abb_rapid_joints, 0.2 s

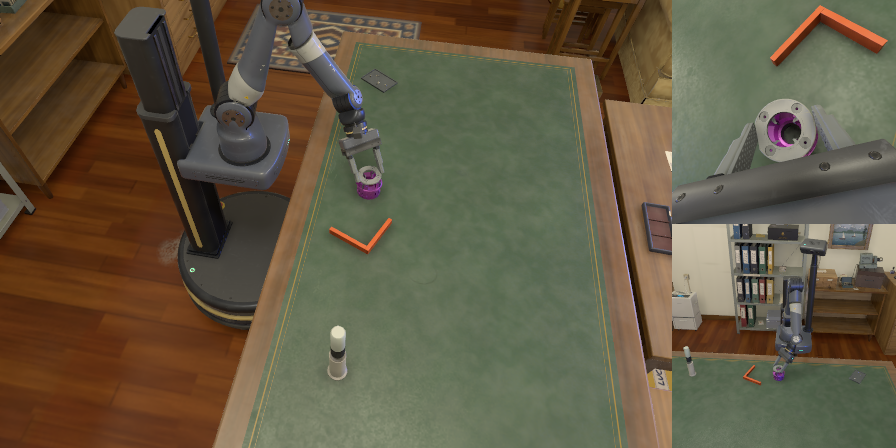R joints -9 31 116 -74 35 -51, 464 -62 82, 40 -50 -77, -82 -57 -5, 67. Torso joints 430. Base. Camera 552 -1080 1205, -11 58 -80, 98 19 0
MoveAbsJ [-8.9,30.8,116.2,-74.2,34.9,-51.5], vmax, fine, tool0;
g_MoveTo 66.7;
Set_torso [430.0];
Set_base [0.0,0.0,0.0];

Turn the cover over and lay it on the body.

MoveAbsJ [-8.8,30.9,116.1,-74.3,34.8,-51.4], vmax, fine, tool0;
g_MoveTo 56.8;
